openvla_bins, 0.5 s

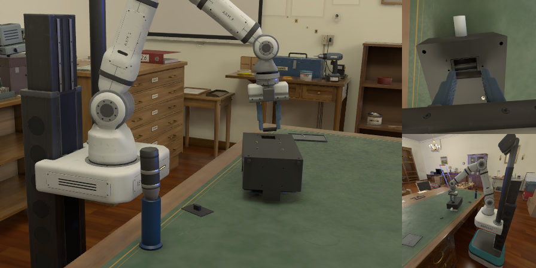R 198 -25 1423, 8 97 23, 99 -6 -8, 38. Base. Camera 461, 3 -97 -24

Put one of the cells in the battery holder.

127 138 131 128 128 128 61 128 128 128
